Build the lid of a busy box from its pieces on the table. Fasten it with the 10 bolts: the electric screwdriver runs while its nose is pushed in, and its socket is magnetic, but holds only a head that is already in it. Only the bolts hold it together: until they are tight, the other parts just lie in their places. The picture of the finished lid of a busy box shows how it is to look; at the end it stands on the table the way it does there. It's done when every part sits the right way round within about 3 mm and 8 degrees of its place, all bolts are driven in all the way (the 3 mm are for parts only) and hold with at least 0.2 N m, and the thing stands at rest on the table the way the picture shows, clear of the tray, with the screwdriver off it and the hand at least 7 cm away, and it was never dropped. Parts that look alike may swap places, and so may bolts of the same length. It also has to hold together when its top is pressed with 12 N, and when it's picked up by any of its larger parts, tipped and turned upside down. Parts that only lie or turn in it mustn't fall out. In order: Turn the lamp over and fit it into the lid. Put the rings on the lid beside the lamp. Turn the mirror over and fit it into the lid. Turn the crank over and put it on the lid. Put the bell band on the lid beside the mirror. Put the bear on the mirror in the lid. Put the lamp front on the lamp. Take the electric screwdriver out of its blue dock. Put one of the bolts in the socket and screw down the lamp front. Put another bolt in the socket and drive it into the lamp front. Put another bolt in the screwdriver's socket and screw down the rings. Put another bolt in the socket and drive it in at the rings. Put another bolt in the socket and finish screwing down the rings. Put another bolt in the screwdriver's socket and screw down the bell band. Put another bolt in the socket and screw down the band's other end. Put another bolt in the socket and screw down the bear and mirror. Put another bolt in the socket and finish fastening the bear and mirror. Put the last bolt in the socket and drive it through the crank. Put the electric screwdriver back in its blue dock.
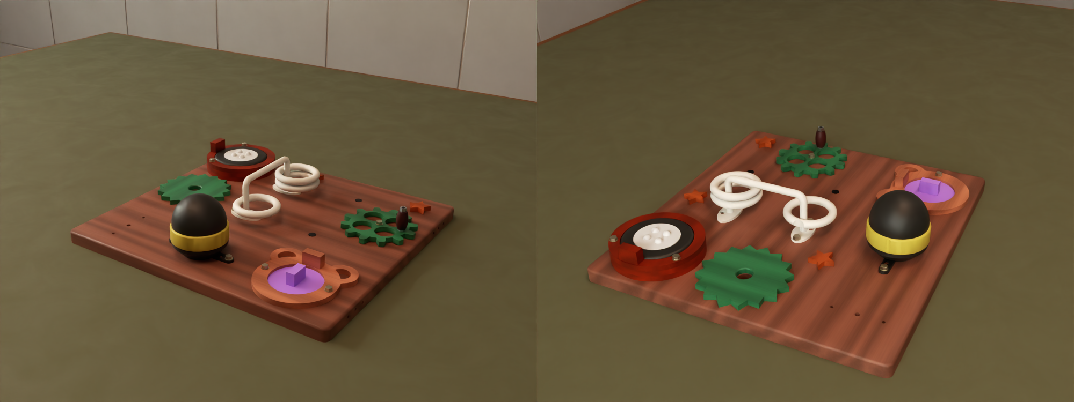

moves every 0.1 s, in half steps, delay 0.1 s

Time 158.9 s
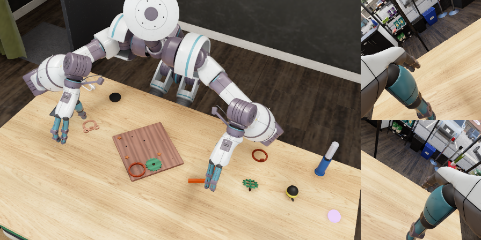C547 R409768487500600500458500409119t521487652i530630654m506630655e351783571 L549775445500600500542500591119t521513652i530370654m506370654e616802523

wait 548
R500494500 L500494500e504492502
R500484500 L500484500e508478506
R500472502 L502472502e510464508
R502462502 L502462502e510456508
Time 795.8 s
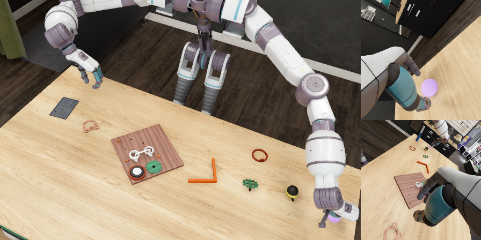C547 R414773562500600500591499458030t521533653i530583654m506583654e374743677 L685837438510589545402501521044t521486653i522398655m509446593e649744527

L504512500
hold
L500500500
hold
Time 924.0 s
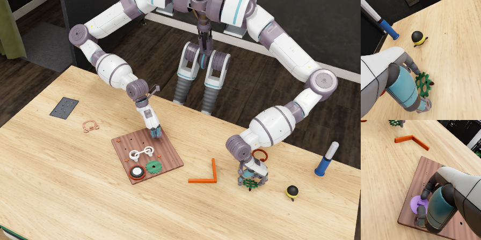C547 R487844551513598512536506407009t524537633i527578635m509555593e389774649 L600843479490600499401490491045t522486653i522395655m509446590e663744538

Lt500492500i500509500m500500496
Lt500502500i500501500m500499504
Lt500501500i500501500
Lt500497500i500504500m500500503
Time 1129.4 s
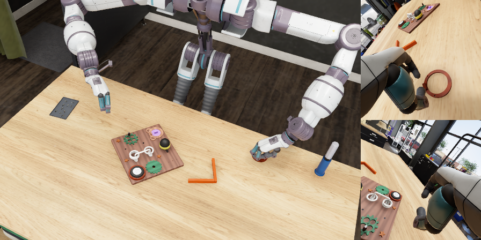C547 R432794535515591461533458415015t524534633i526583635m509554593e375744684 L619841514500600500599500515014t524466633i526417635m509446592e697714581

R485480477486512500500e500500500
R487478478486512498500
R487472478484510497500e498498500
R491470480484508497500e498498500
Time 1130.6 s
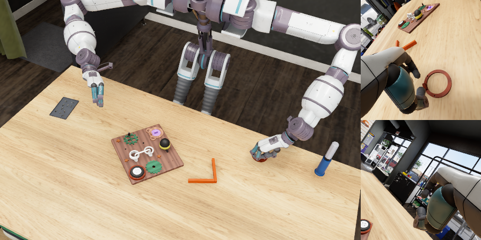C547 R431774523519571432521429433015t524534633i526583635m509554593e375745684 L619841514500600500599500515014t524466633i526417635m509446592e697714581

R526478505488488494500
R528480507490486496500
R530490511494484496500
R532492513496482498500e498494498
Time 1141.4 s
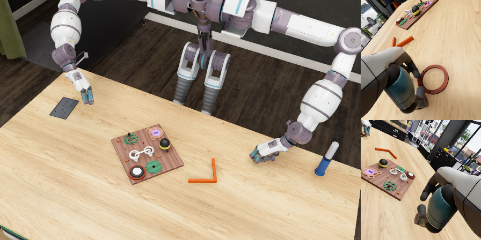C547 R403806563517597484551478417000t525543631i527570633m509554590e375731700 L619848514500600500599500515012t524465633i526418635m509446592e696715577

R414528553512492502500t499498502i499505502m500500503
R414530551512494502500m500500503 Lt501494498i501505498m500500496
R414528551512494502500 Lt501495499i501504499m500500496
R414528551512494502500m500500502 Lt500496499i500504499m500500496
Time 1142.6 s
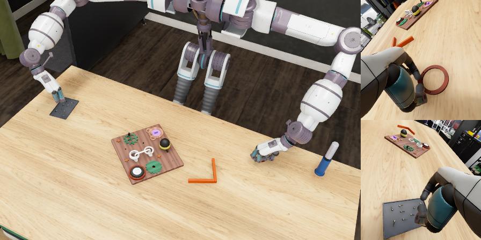C547 R360831590513599507562497422003t524541633i527575635m509554593e376736699 L619848514500600500599500515003t524458632i527425634m509445579e696715577

R484558507508496504500
R490538504
R494522502 Lt501493497
R498510500502500502500
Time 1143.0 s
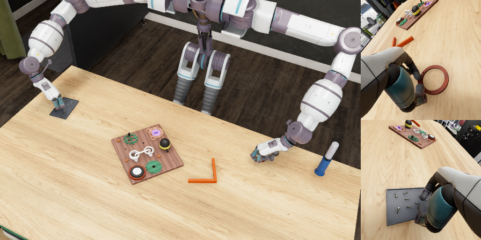C547 R357842592511599511564501423003t524541633i527575635m509554593e377743694 L619848514500600500599500515003t524458632i527425634m509444579e696715577

hold
hold
hold
hold
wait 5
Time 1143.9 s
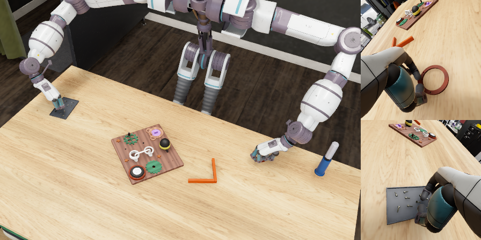C547 R357843592511599512564502423003t524541633i527575635m509554593e377744693 L619848514500600500599500515003t524458632i527425634m509444579e696715577

hold
hold
hold
Li501507497
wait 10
L500502500
L500496500
L498488502
L498474500
L494458500500498500500
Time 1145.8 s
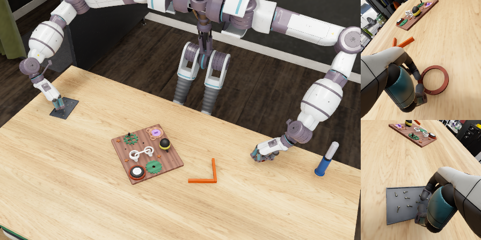C547 R357843591511599512564502423003t524541633i527575635m509554593e377744693 L619845514500600500599500515003t524458632i527425634m509444579e696715578

L484434497500496500500e515492539
L472418495500496500500
L464408493500494500500
L456412492502494500500
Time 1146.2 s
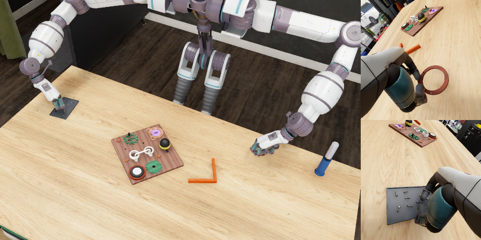C547 R357843592511599512564502423003t524541633i527575635m509554593e376744693 L614829513500600499598500518003t524458632i527425634m509444579e699712586

L446428490502494500500t501493498
L433446484500494500500
L421464479500494502500
R500500500 L411478477500494502500
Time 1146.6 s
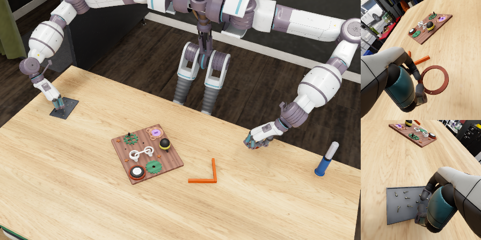C547 R357843592511599512564502423003t524541633i527575635m509554593e376744693 L601817510500600500598500522002t525458633i527425635m509444579e698712583

L405490477500494500500
L399498476500494500500
L397500474500494502500
L399500475500494502500
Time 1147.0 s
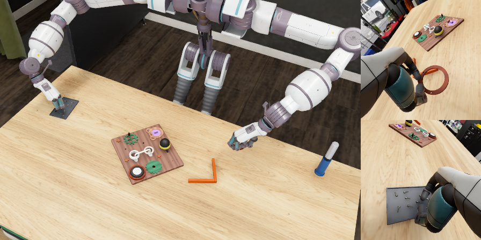C547 R357843592511599512564502423003t524541633i527575635m509554593e376744693 L581816505500600501596500526002t525457633i527425635m509444579e691716567

L399498475498494500500e451516418
L397498474498494500500
L395496474498494500500
L397504478500494500500
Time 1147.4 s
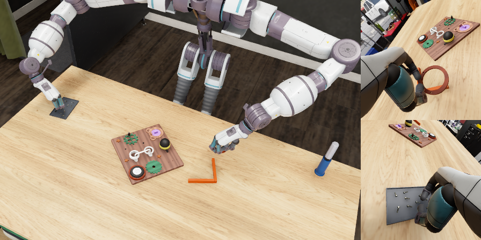C547 R357843592511599512564502424003t524541633i527575635m509554593e377744693 L560816500500600501595499531002t525457633i527425635m509444579e680719550

L399502476498494502500e435516424
Re498494498 L399502476498494502500
L397502478498494500500
L395496478498494500500
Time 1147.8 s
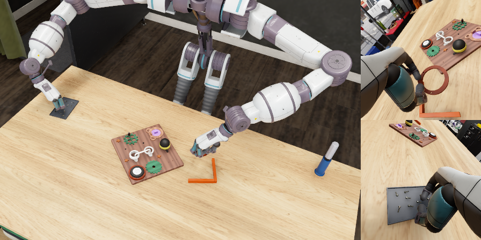C547 R357842591510599512564502423003t524541633i527575635m509554593e376743693 L539816495500600500594500535002t525457633i527425635m509444579e665722535

L397502480500494500500
L397498478498494502500
L397498474498494502500
L397502474498494500500
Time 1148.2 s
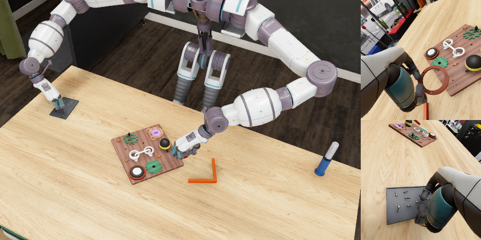C547 R357843592511599512564502423003t524541633i527575635m509554593e376743693 L517816490500600500592500539002t525457633i527425635m509444579e648726522

L395500474498494500500
L395500476498494500500t501493497i502508496e408516455
L399502478498494500500
L403506479498494500500
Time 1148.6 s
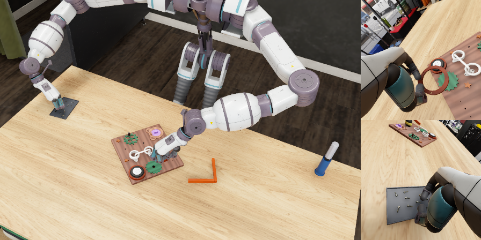C547 R357843592511599512564502424003t524541633i527575635m509554593e376743693 L496816485500600500590499543002t525457633i527425635m509444579e629730513

L405512479498492502500e409520475
L415530481500492502500
L433550484498492502500
L456566488498494500500
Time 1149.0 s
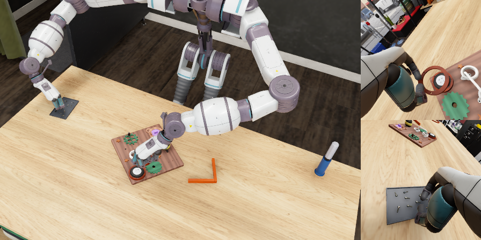C547 R357843592511599512564502423003t524541633i527575635m509554593e376743693 L478822481500600501588500548002t525457633i527425635m509444579e611735509

L476564493
L490554498498498502500e480528503
L498542500
L500530502
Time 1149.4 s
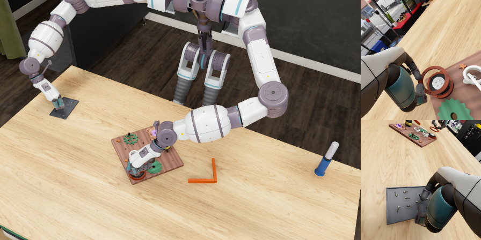C547 R357843592511599512564502423003t524541633i527575635m509554593e376743693 L475832480500600500587500549002t525457633i527425635m509444579e606741509

L500522502
L500514500
hold
hold
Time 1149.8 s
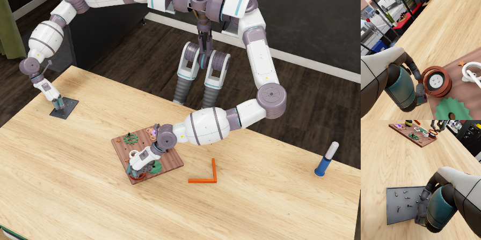C547 R357843592511599512564502423003t524541633i527575635m509554593e376743693 L474836480499600500587501549002t525457633i527425635m509444579e605744509

L502500500
hold
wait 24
Lt502493497
hold
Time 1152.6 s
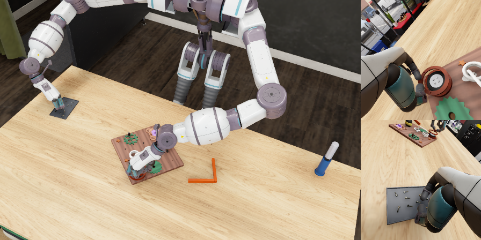C547 R357843592511599512564502423003t524541633i527575635m509554593e376743693 L475836480499600500587501549002t525458633i527425635m509444579e605744510

hold
hold
hold
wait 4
Lt500492497
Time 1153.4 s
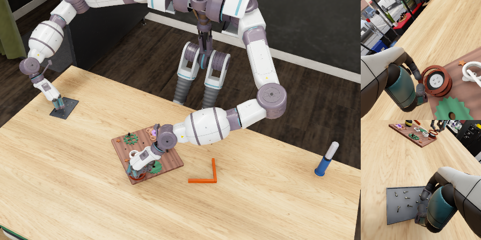C547 R357843592511599512564502423003t524541633i527575635m509554593e376743693 L475836480499600500587501549002t526458633i527425635m509444579e605744510

hold
hold
hold
hold
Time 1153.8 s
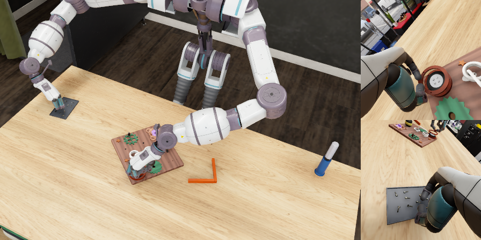C547 R357843592511599512564502423003t524541633i527575635m509554593e376743693 L475836480499600500587501549002t525457633i527425635m509444579e605744510

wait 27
L498504500
L498506500502500500500
L498512500504500500500
L498514500506500500500
L498518500508500502500
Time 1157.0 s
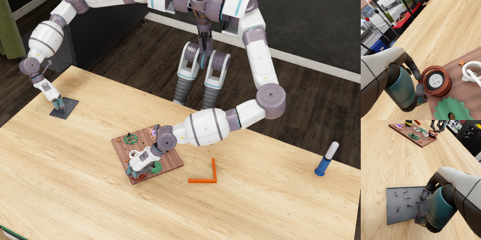C547 R357843592511599512564502423003t524541633i527575635m509554593e376743693 L474838480500600501587500549002t525457633i527425635m509444579e605744510

L498518498506498502500
L500516498504498502500
L500512502
L502506500500496500500
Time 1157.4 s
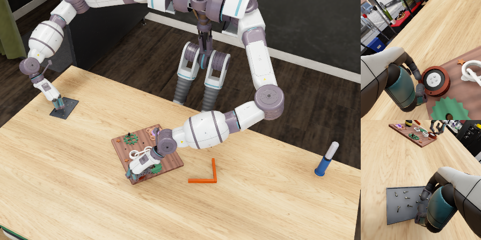C547 R357843592511599512564502423003t524541633i527575635m509554593e376743693 L474841481498600505587499550002t525457633i527425635m509444579e604746510

L502504500500498500500
L498500500500504500500
L498500500500508500500t502492497
L498500500500502500500
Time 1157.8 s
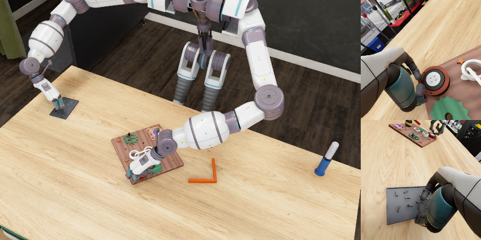C547 R357843592511599512564502423003t524541633i527575635m509554593e376743693 L474841481498600505587499549002t525458633i527425635m509444579e603746510

L500502502500496500500
L500500502500494500500i500508497
hold
L498502500500504500500
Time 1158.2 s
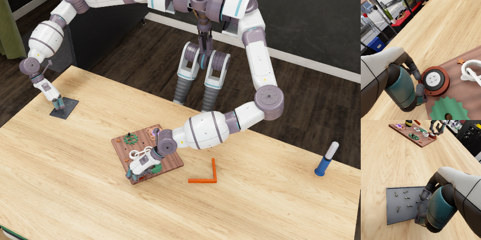C547 R357843592511599512564502423003t524541633i527575635m509554593e376743693 L474841481498600505586499551002t525458633i527425635m509444579e604747510

L496502498500508500500e492488494
L498502500500502500500
hold
L500502500500496500500
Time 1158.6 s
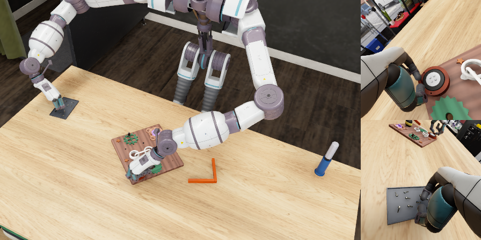C547 R357843592511599512564502423003t524541633i527575635m509554593e376743693 L474841481498600505587499549002t525458633i527425635m509444579e603745510

L500504500
Lt501492496
L500506500
hold
hold
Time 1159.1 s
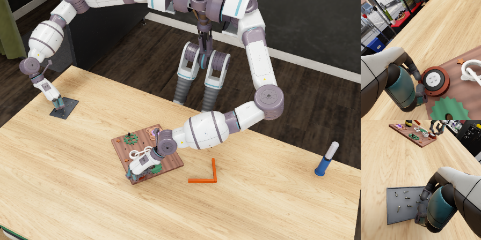C547 R357843592511599512564502423003t524541633i527575635m509554593e376743693 L474841481498600505587499550003t525458633i527425635m509444579e603746510

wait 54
Lt500492497
hold
hold
hold
hold
hold
hold
hold
hold
hold
hold
Lt500495498i501505498
Lt500499500i500501500
Lt500501500i500499500
hold
Lt500501500i500499500
Lt500501500i500499500
Lt500504500i499496500
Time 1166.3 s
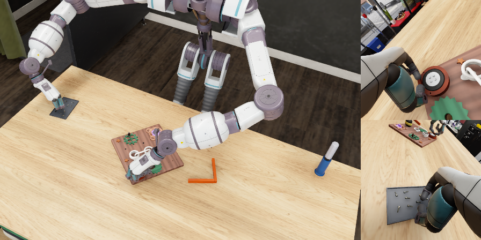C547 R357843592511599512564502423003t524541633i527575635m509554593e376743693 L474842481498600505587499550005t525460633i527424635m509444579e603746510

Lt500508502i499492500m500501505
Lt500507500i499494500m500500507
Lt500503500m500500507
Lm500500507
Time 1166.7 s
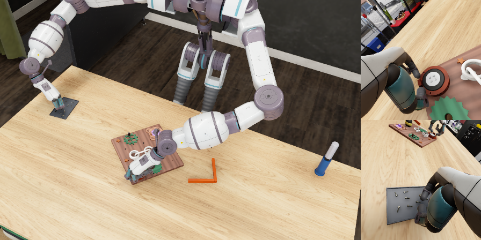C547 R357843592511599512564502423003t524541633i527575635m509554593e376743693 L474842481498600505587499550016t525467634i526417635m509445585e603746510

Li500501500m500500506
Lm500500505
hold
hold
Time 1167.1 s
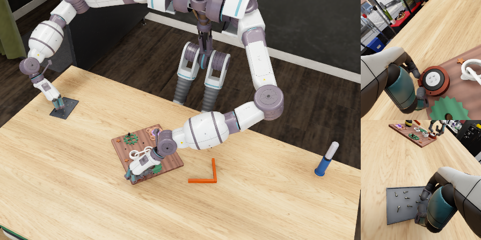C547 R357843592511599512564502423003t524541633i527575635m509554593e376743693 L474842481498600505587499550015t524467634i526418635m509445592e603746510

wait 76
L500494500
L500486500
L500472500
L502460500
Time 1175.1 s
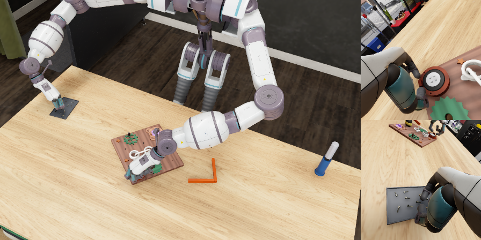C547 R357843592511599512564502423003t524541633i527575635m509554593e376743693 L474840481498600505587499550015t524467634i526418635m509445592e604745509

L502462500
L502474500
L500488502
L498494500
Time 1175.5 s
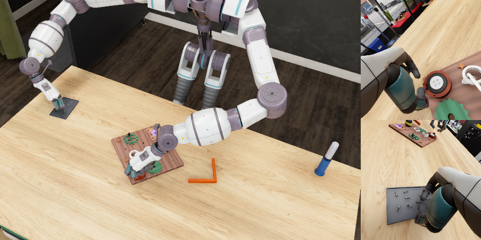C547 R357843592511599512564502423003t524541633i527575635m509554593e376743693 L474834481498600505587499550015t525467634i526418635m509445592e606742509

hold
hold
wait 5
Lt505497501i500498500m499500502
Lt531483503i502493499m499496511
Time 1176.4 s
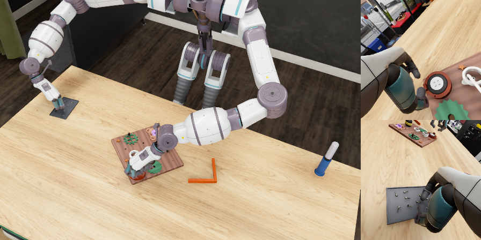C547 R357843592511599512564502423003t524541633i527575635m509554593e376743693 L474833481498600505587499550014t526466634i526417635m509445593e605742509

Lt553462494i504488497m498486525
Lt553443477i506487495m498462538
Lt527433461i505491496m499458531
Lt504452468i503493498m500469516
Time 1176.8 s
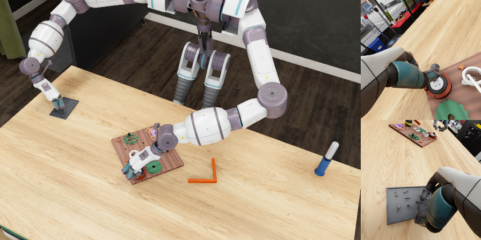C547 R357843592511599512564502423003t524541633i527575635m509554593e376743693 L474833481498600505587499550000t591408615i532403630m506411633e605742509

Lt495476484m501484504
Lt495492496
Lt497498500
Lt498499500
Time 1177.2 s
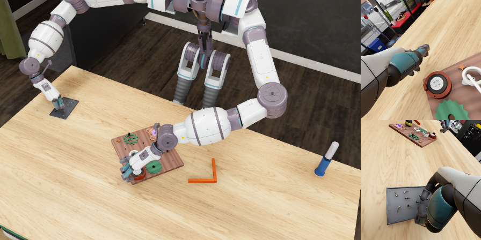C547 R357843592511599512564502423003t524541633i527575635m509554593e376743693 L474833481498600505587499550000t583382598i533399630m507395637e605742509

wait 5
L500494500500502498500
L504484500498502498500
L504462502496504496500e504468494
L506438506494508492500
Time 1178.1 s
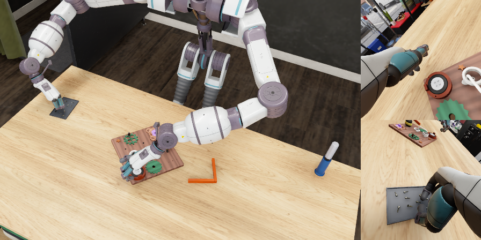C547 R357843592511599512564502423003t524541633i527575635m509554593e376743693 L475830481500600504587498548000t583382598i533399630m507395637e606740508

L504412508490512490500
L508402512488514488500e504436488
L512396512488514488500
L518398511488514486500
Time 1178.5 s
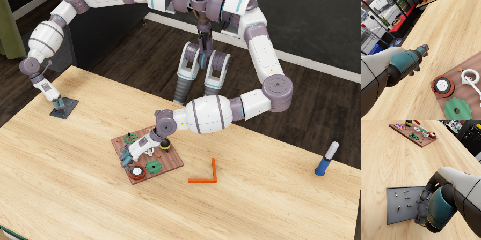C547 R357843592511599512564502423003t524541633i527575635m509554593e376743693 L476814482506600497591496542000t583382598i533399630m507395637e607731507

L530412511486512488500e522440499
L544428512486512492500
L562450512488510494500
L578470515488508496500
